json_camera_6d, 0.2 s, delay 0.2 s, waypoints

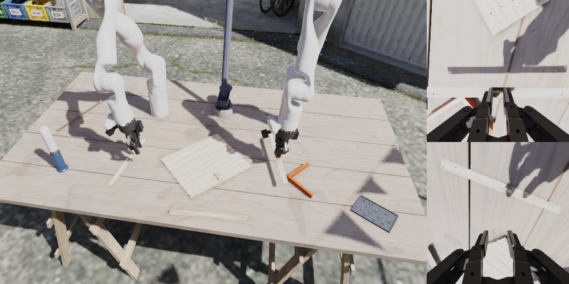R -321 19 1320, 18 75 64, -2 -65 76, 34. L 278 39 1332, -9 72 69, -8 -69 72, 17. Camera 1017, 0 -73 -68
{"right": {"position": [-0.321, 0.019, 1.320], "rotation": [-0.983, 0.154, 0.098, -0.025, -0.645, 0.763], "gripper": 0.034}, "left": {"position": [0.278, 0.039, 1.332], "rotation": [-0.993, -0.012, -0.121, -0.079, -0.693, 0.716], "gripper": 0.017}}

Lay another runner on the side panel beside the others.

{"right": {"position": [-0.375, 0.009, 1.327], "rotation": [-0.922, -0.017, 0.387, 0.306, -0.643, 0.702], "gripper": 0.034}, "left": {"position": [0.178, 0.052, 1.317], "rotation": [-0.947, -0.301, 0.116, 0.300, -0.686, 0.664], "gripper": 0.000}}
